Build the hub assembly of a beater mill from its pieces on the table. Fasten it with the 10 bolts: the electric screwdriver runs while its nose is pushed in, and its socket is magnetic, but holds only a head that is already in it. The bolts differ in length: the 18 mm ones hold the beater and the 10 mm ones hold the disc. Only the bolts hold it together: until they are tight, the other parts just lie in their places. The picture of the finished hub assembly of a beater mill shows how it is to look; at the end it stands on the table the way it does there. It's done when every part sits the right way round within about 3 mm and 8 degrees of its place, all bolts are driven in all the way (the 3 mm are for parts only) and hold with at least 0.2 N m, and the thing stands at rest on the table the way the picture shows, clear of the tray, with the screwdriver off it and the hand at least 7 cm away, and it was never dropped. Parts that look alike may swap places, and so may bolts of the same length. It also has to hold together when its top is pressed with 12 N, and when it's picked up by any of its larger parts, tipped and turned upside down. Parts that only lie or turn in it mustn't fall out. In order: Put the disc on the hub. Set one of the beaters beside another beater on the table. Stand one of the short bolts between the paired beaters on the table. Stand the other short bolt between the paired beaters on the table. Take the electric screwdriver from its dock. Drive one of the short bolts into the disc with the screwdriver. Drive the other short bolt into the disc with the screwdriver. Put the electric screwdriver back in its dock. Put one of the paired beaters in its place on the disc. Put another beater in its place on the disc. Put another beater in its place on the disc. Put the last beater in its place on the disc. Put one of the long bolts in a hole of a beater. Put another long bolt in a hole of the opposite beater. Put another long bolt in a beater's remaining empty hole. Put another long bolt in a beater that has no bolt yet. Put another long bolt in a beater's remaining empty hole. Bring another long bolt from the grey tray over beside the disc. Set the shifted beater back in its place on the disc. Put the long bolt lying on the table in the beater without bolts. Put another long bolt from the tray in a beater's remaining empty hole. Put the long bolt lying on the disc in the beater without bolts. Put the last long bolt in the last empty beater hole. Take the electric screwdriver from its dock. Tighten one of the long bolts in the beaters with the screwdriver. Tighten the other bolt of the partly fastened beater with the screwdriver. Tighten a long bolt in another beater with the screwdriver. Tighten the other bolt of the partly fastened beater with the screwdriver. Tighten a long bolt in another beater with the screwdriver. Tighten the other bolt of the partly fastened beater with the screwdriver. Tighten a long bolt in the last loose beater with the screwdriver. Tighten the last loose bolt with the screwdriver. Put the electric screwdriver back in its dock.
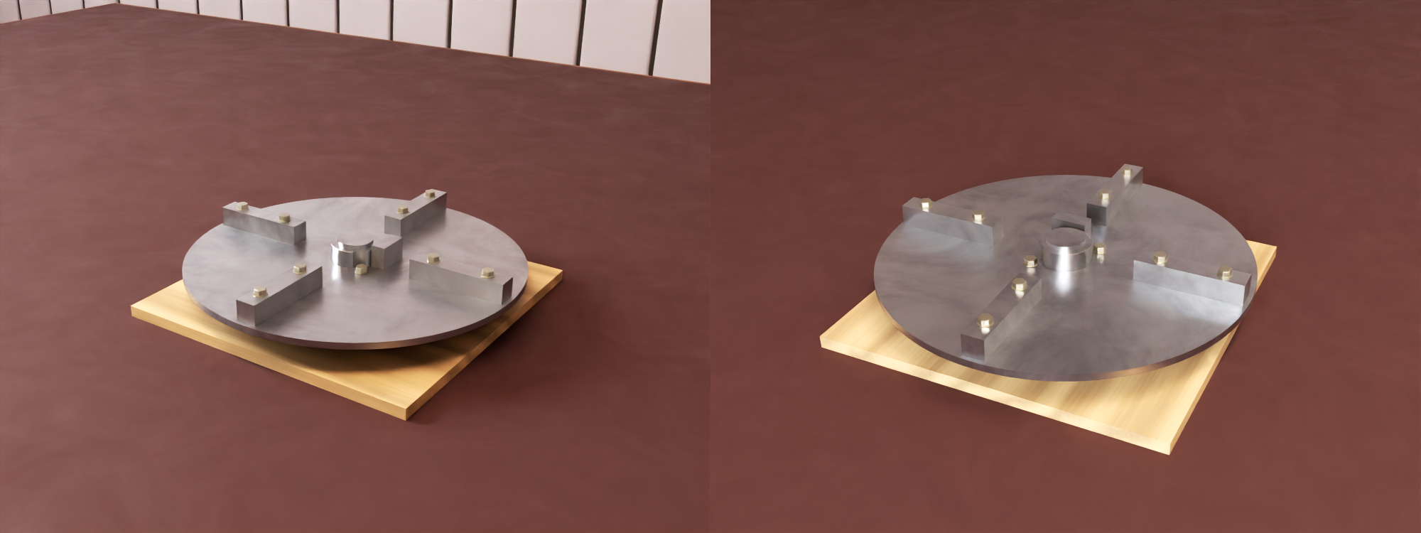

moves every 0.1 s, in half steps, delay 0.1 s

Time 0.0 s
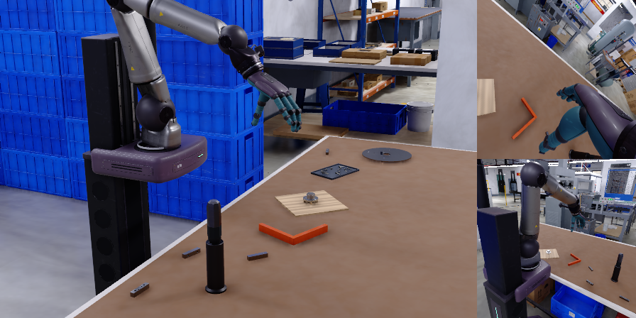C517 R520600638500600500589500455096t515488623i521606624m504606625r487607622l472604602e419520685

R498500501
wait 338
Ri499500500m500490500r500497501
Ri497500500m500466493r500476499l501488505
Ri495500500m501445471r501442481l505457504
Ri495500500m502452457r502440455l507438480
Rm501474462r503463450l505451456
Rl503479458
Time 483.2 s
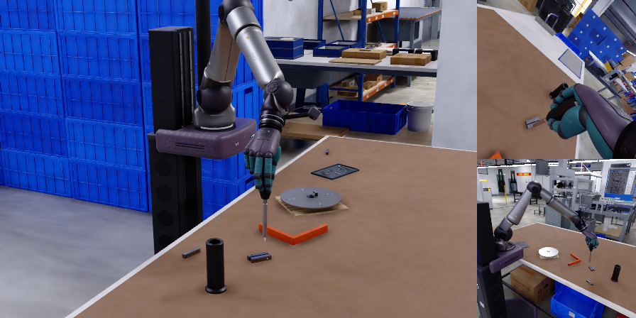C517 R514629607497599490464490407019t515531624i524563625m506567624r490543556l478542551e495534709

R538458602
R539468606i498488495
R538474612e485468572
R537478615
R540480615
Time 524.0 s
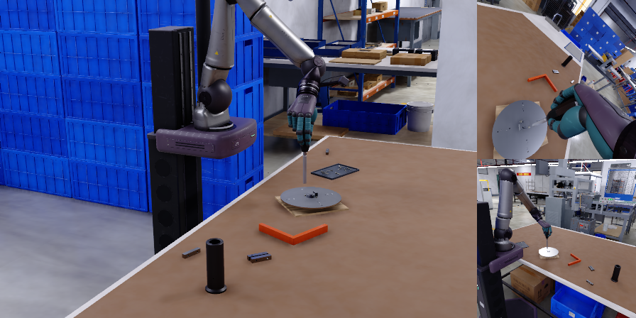C517 R546627696499600491463491407019t515531624i523563625m506567624r490543556l478542551e491519747

hold
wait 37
B500499500
B500491499
B499477498
B499468498
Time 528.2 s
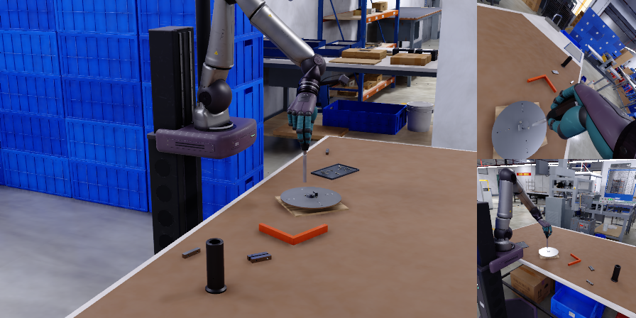C517 R546626696498600491463491407019t515531624i523563625m506567624r490543556l478542551e490519746

B499469498
R498496501 B500482499
hold
hold
hold
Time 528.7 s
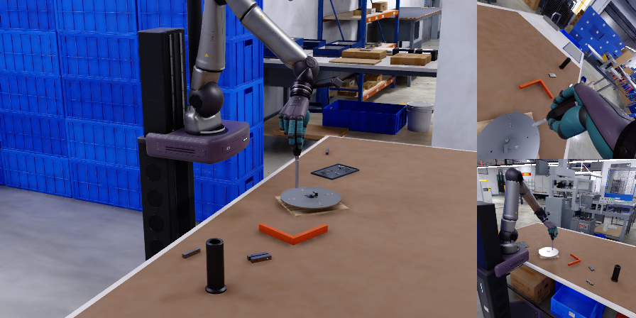C517 R539626684499600492463492408019t515531624i523563625m506567624r490543556l478542551e484519735

hold
hold
hold
Rm500483492
hold
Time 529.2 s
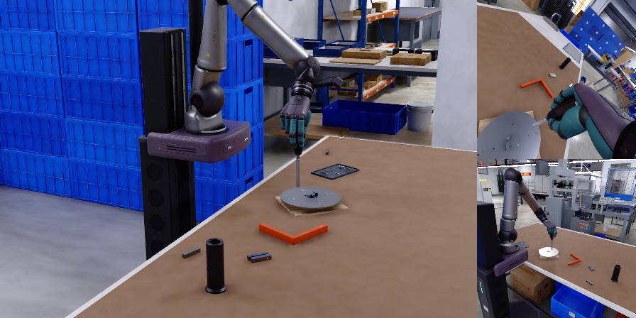C517 R540626685498600491463491408019t515531624i523563625m506567624r490543556l478542551e485519736

hold
hold
hold
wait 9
R495490496
R491476489
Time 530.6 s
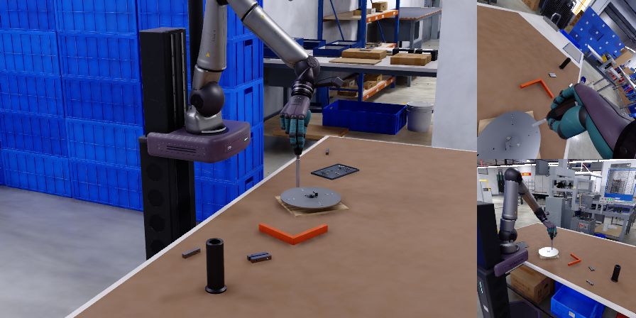C517 R540626685498600491463491408019t515531624i523563625m506567624r490543556l478542551e485519736

R482460473
R473444453
R465440430500502500500
R460442411
R457450403500502500500
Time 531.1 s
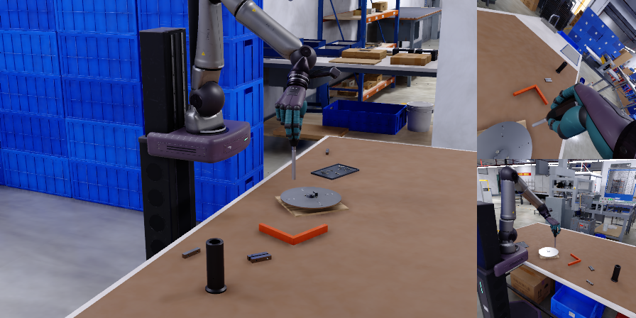C517 R535616675498600492462492408019t515531624i523563625m506567624r490543556l478542551e479518739

R455454400500502500500
R454460398
R449462395500502500500
R448466393500502500500
R445466392
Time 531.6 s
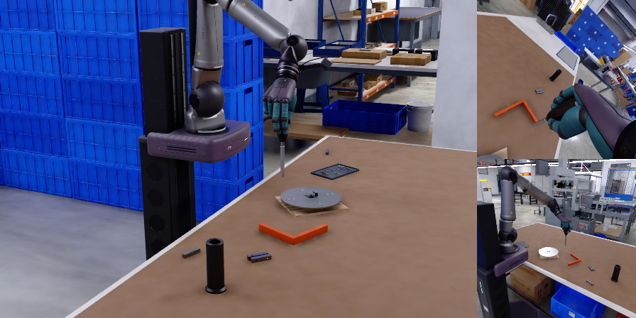C517 R525607653498600493461492408019t515531624i523563625m506567624r490543556l478542551e477518738

R445468392498502501500
R445472392498504501500
R448476393
R448482393
R448484393500502500500
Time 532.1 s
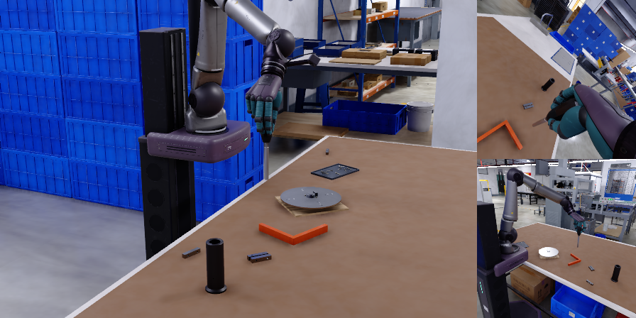C517 R514601628497600493459492409019t515531624i523563625m506567624r490543556l478542551e481519730

R447488391
R447488391499502498500e506524426
R447488391499502498500
R447488391
R445492392498502501500
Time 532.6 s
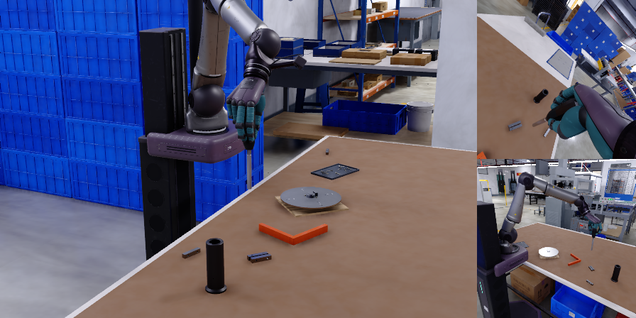C517 R502599604498600494458493410019t515531624i523563625m506567624r490543556l478542551e484524715

R446496394498504501500
R447498396
R451502398
R451510401500502500500
R456518412
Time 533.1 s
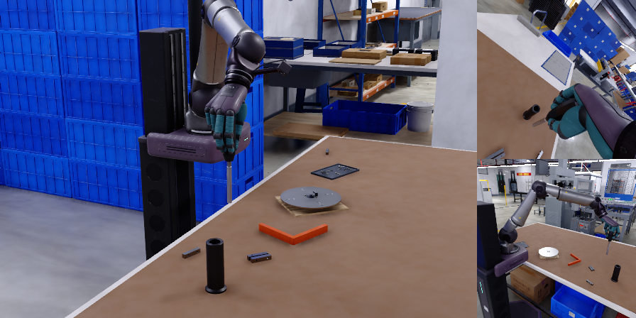C517 R491599580497600494456493410019t515531624i523563625m506567624r490543556l478542551e483534696

R461522423e484558429
R471524442497502499500
R480526458
R488526474
R494524484
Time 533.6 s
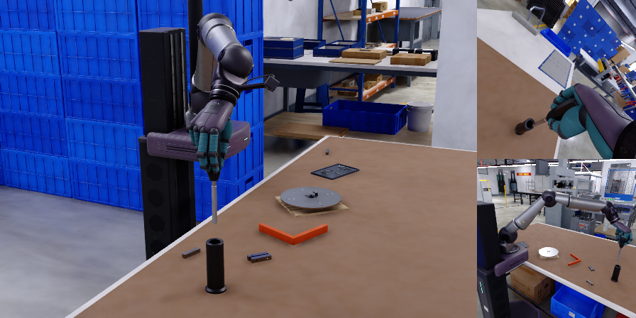C517 R484605565497600494455493411019t515531624i523563625m506567624r490543556l478542551e481546681

R496518493
R496514498t503527490
hold
hold
R499498503t502527489
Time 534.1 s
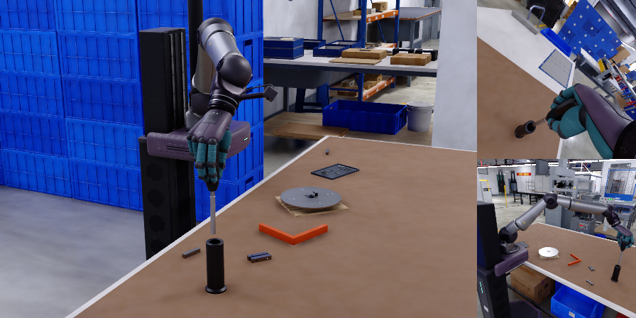C517 R483609563497600493455493411019t516531624i523563625m506567624r490543556l478542551e481549679

Rm499484493
hold
hold
hold
hold
Rt501527489
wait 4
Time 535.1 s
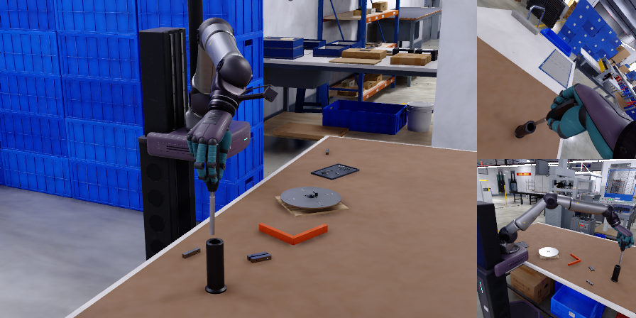C517 R483610563497600493455493411019t516531624i523563624m506566624r490543556l478542551e481549679

hold
Rt500527489
hold
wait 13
Rm500485494
hold
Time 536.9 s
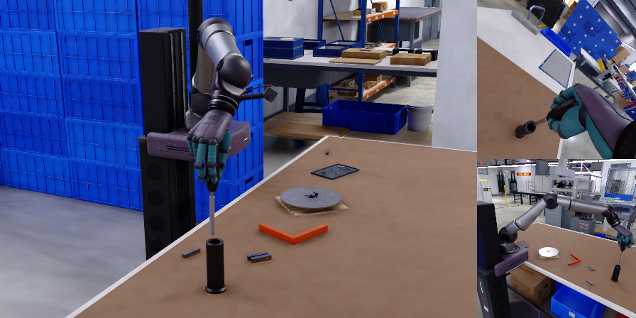C517 R483610563497600493455493411019t515531624i523563624m506567624r490543556l478542551e481549679

hold
hold
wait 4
R499502503502500499500
R499510503503500498500
R499528503504500495500
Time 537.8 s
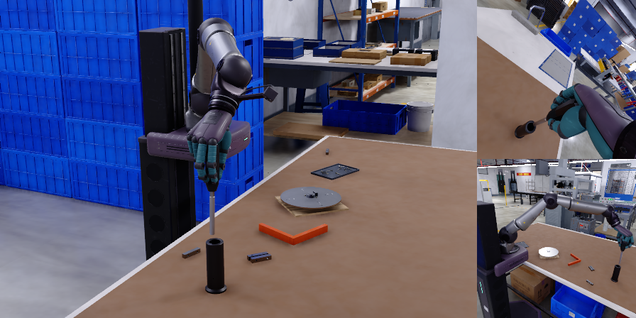C517 R483610563497600494455493411019t515531624i523563624m506567624r490543556l478542551e481549679

R498546504504500495500
R498564504
R498574504
R499578503
R498580501
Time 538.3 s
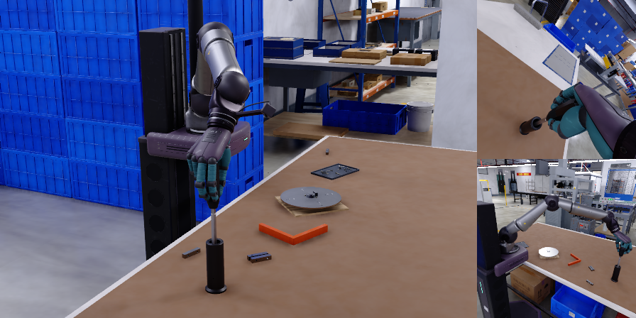C517 R483621563500600496455496411019t515531624i523563624m506567624r490543556l478542551e481552676

R500572500
R501560502
R499544503
R501532504
R499520503
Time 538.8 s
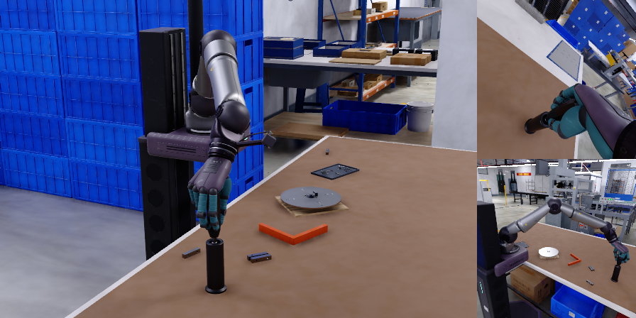C517 R484637562500600496455496411019t515531624i523563624m506567624r490543556l478542551e483556673

R499510503
hold
hold
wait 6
R499496503502500499500
hold
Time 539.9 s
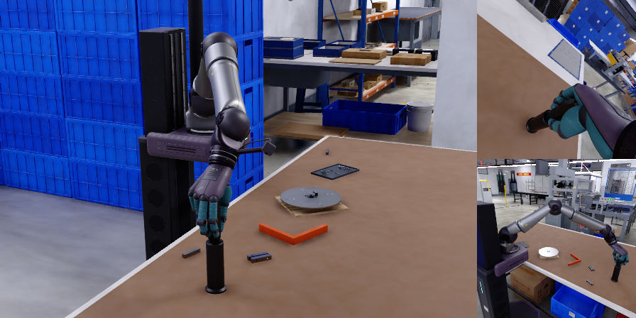C517 R483640562500600496455496411019t515531624i523563624m506567624r490543556l478542551e483558673

R499500503
R499502503
R499506503e493504497
R499506503t501521492i499492497m500488495
Rt500507498i500497499m500496499
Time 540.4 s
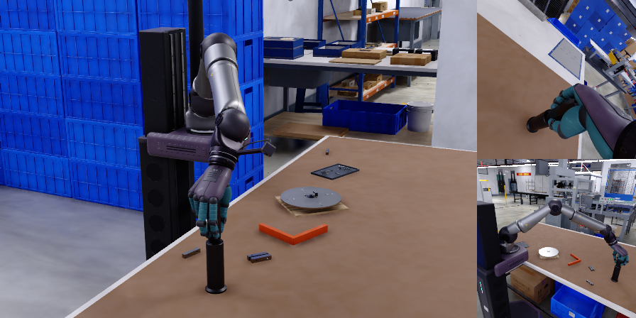C517 R484641562500600497455497411019t515531624i523563624m506567624r490543556l478542551e483558672

Rt500499500i500501500m500501500
R498500504t500497500i500503500m500503500
Rt500496500i499504500m500504500
hold
Ri500502500m500501500
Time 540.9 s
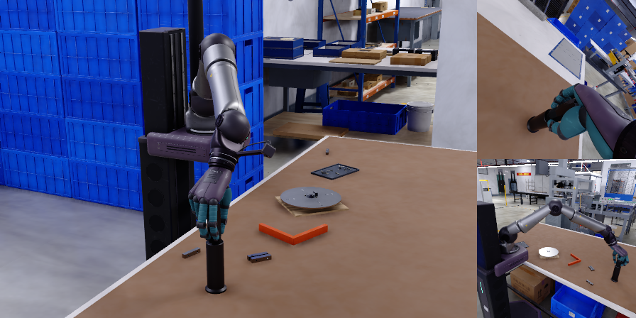C517 R484642563500600497455497411025t515527624i523566624m506570624r490543556l478542551e482558672

Rt500497500m500497500r500499502l500499501
Rt500492500i501507500m500504500r500497503l500500503
Rt500489501i500511501m500508501r500498506l500499503
Ri500510501r500499504l501498506
Rt500495500r500500503
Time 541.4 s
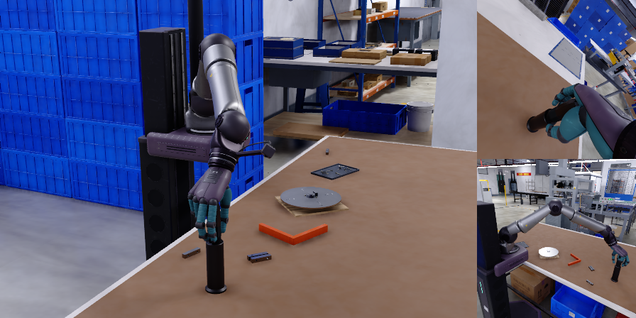C517 R483642563500600497455497411044t515517625i523576625m506576625r490540561l478541554e482558672

Rm500502500r500500502l500500503
Rr500500502l500500502
R499496503t500499500i500501500m500502500r500500502
R501486504m500501500r500500502
R501472504r500500502
R502448503i500501500
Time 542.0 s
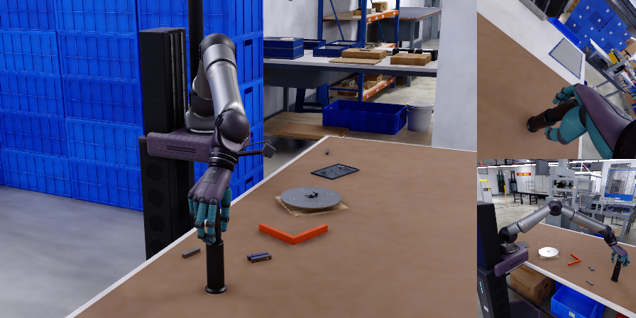C517 R483641563500600497455497411051t515514624i523579625m506580625r490540564l478539559e482558672

R501428502
R499418503
R498418504
R498426504
R497438502
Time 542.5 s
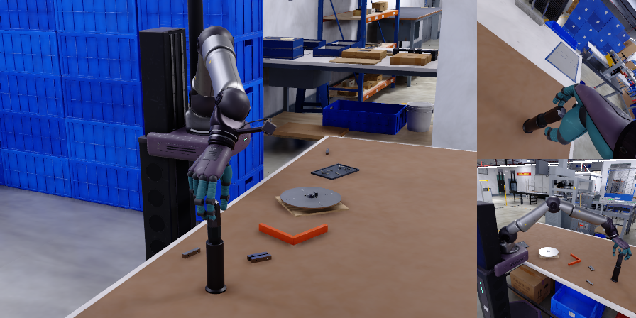C517 R484627563500600497455497411051t515513624i523580625m506580625r490540566l478539559e481553675

R498456501
R498470501
hold
hold
hold
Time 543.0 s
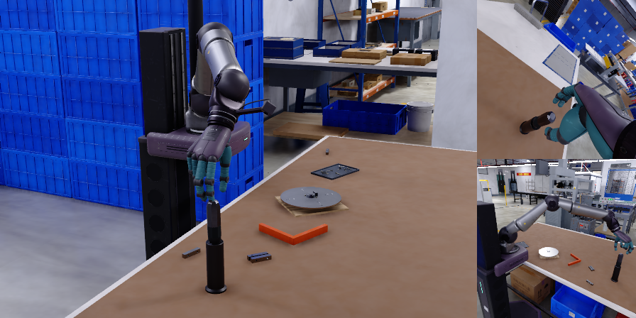C517 R484618563500600497455497411051t515513624i523580625m506580625r490540566l478539559e480551677

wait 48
Rt500498501i499503501m500497499
Rt500490501i497511501m499483490
Rt500482500i494519500m499468472
Rt500479498i494520498m500469456
Rt501484498i495513497m501482462
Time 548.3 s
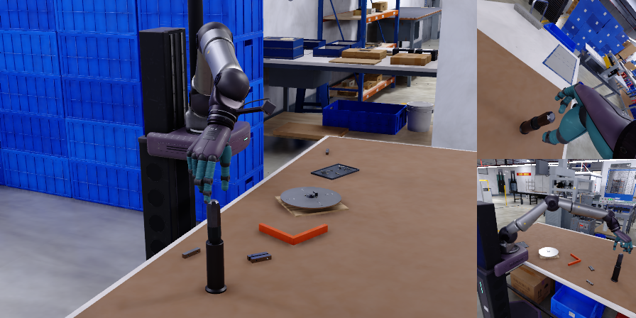C517 R484618563500600497455497411060t515500625i519597627m505554606r490540566l478539559e480551677

Rm501495479
Rm500500492
Rt500499500
Rm500500499
hold
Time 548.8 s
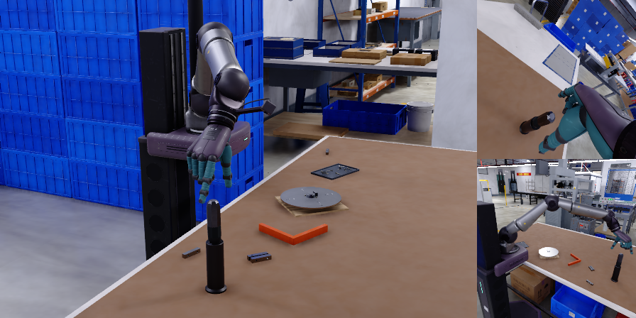C517 R484618563500600497455497411071t515488623i515605624m506544574r490540566l478539559e480551677

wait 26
R503490505
R506480508500502500500t500503501i500499500
R518470519502508496500t500507502i500495502
R531468532506516494500t500522504i500480504m500500497r500500498l501500499
R547480546510524493500t501535503i501468503r500500497l501500497
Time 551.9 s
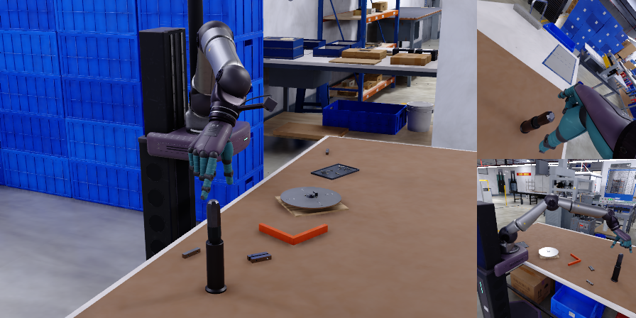C517 R485615564500600497453498412066t515491624i515601625m506544574r490540566l478539559e481550678

R557504556513532494500t501546498i502456498m500500497r500500497
R559530564511536495500t501527497i501475498m500500497r500500497l501500497
R558550569509538496500t499489498i498514498m500500502r500500502l500500502e545500513
R557564570507540500500t499488499i498512499m500500502r500501503l500500502
R551574569506540501500t499484500i499515499
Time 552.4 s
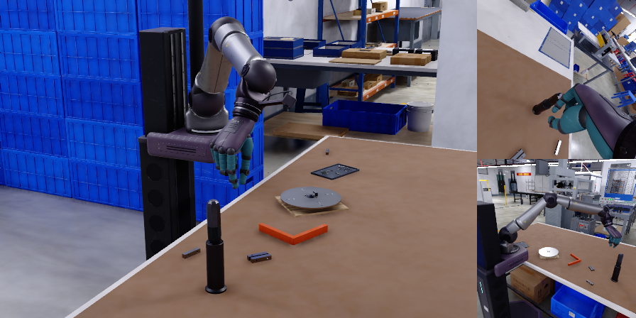C517 R497618576506600504434507425007t516531625i516564627m506544571r490540562l479539556e490548681

R547582567503540505500t500498499i500500499m500500502r500500502l500500502
R540586564500536507500t500488500i500512500
R534588562497534507500
R527592559496532508500
R520588549496528508500e544530497
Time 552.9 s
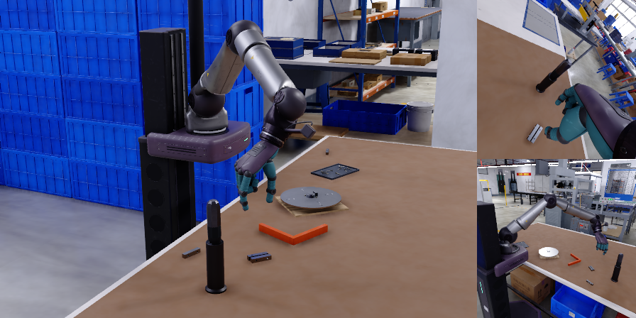C517 R507636590504600504415505447036t515512625i515583626m506543574r490540566l479539560e502551684

R515584541496522508500
R510570529496516505500
R506558523497510502500
R504542514498506501500
R503534508
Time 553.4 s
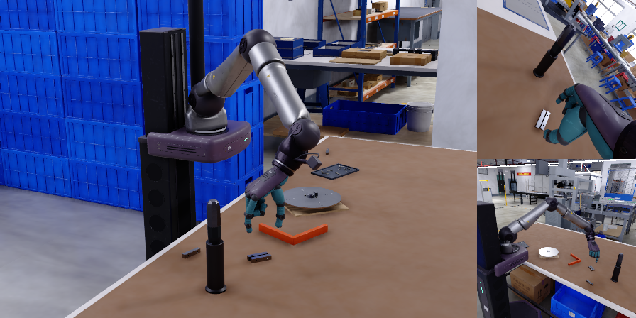C517 R511654598500600500407500462041t515508625i515585626m506544574r490540566l479539560e510557683

R502526506
R501520504
R499510503
hold
R498500501
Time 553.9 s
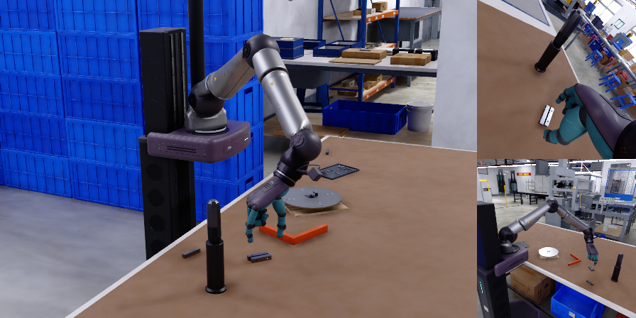C517 R511660599500600500407500463041t515508625i515585626m506544574r490540566l479539560e512560682

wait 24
R496504505
R492512506
R485526510
R478538510
R478542510
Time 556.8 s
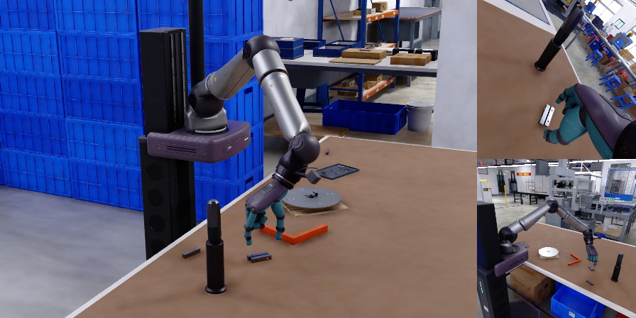C517 R510662600500600500407500463041t515508625i515585626m506544574r490540566l479539560e512561682

R481540511
R488534508
R496526505
R499518503
R499510503
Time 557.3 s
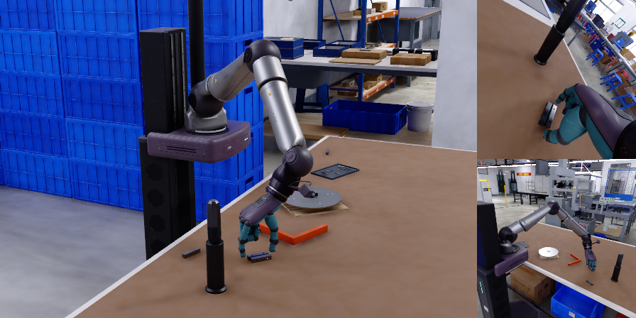C517 R507671601500600500407500463041t515508625i515585626m506544574r490540566l479539560e513564681

R498504501
hold
Rt500503500i500498500
Rt500504500i500497500
Rt500510500i500492500m500500497r500500497l500500498
Rt501515499i501486499
Rt501515498i501486498m500500497r500500497l501500497
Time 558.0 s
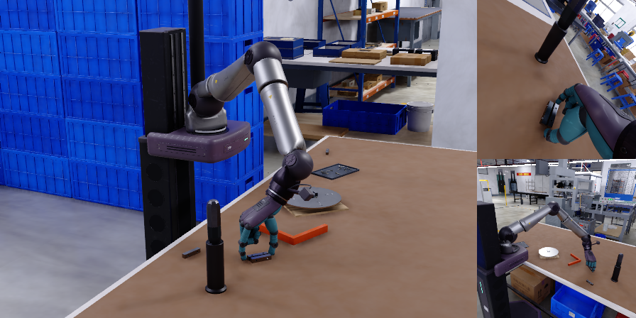C517 R507673601500600500407500463036t515511625i515583626m506544574r490540566l479539559e513565680

Rt501515498i501486498m500500497r500500497
Rt501516498i501486498m500500497r500500497l501501498
Rm500500497r500500497l500500498
Rm500500497r500500497l500500498
R498498501m500500497l500500498
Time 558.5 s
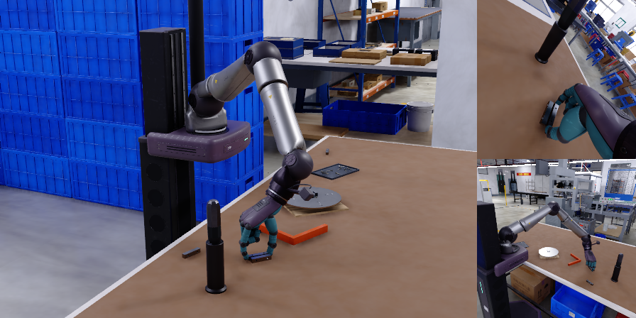C517 R507673601500600500407500463029t515516625i515578625m506544568r490540561l479540555e513565680

R498494501m500500497r500501497l500501498
R498488501t501516497m500500497l500501498
R501480502t501515497m500501498l500501498
R501474502m500501498r499501499
R499472503l500501499
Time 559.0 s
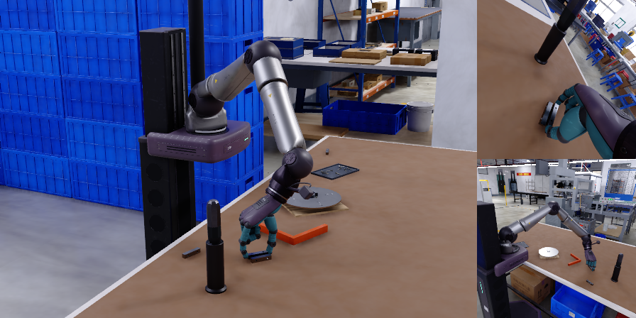C517 R507671601500600500407500463029t515517624i515578625m506544564r490541557l479541552e513564681

R497472502r500501499e491484504
R498476501r500502499
R498482501
hold
hold
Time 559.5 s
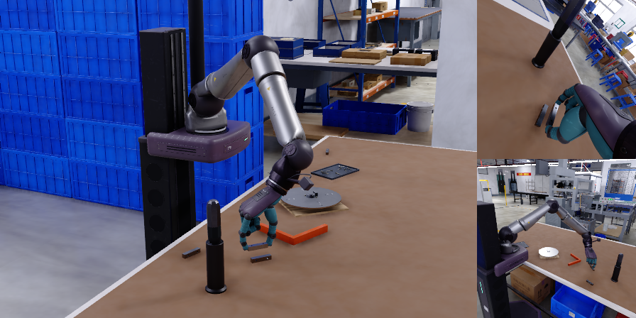C517 R507666601500600500407500463029t515517624i515578625m506545563r490543556l478542551e511561682

hold
hold
hold
hold
hold
hold
Rt500514498
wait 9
Rt501515498
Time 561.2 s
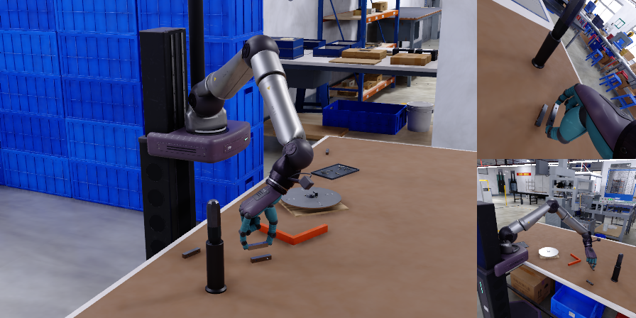C517 R507666601500600500407500463029t515517624i515578625m506545563r490543556l478542551e511561682

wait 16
Rt502515498
hold
hold
R502494506
R504486514
R511476534t500515498
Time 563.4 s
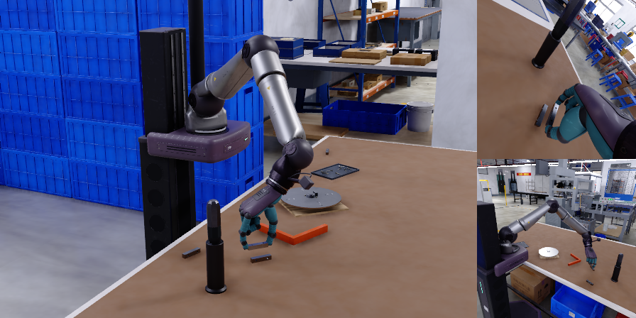C517 R507666601500600500407500463029t515517625i515578625m506545563r490543556l478542551e511561682

R518466555500498500500
R524464580502498499500
R532468599
R533476608e506444563
R533482610
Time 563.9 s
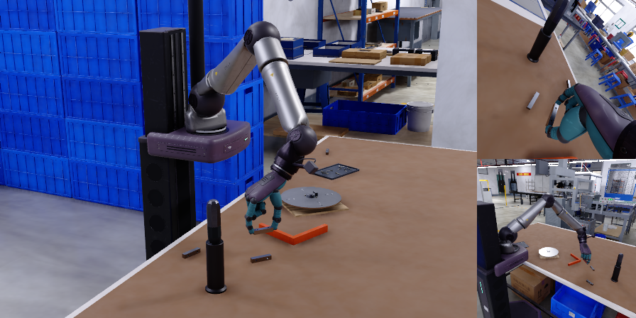C517 R511659614500600500407500462029t515517625i515578625m506545563r490543556l478542551e513551691

R530486607
R532488606
R533490608502502499500
R533492610
R529496613500504500500e501472552
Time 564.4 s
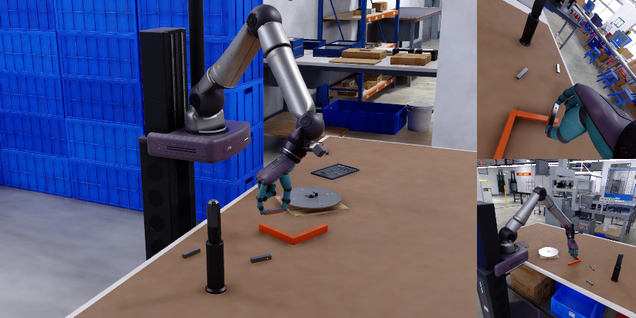C517 R519656638500600500407501462029t515517625i515578625m506545563r490543556l478542551e515541705

R529500613
R529502613500504500500
R531506612500504500500
R532508609501504502500
R531508604499504503500
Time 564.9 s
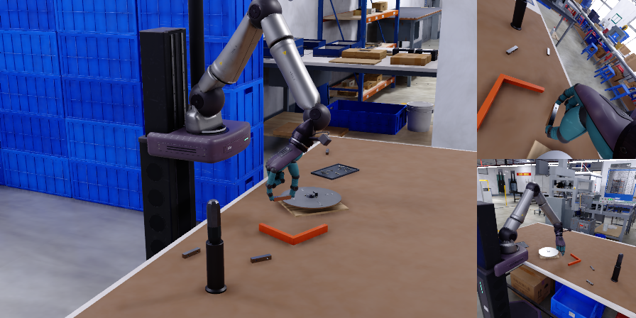C517 R526657663501600500406501465029t515517625i515578625m506545563r490543556l478542551e516536718

R529510594498504501500
R524514580498504501500
R518518563500504500500e514506514
R512518547500504500500
R508518533
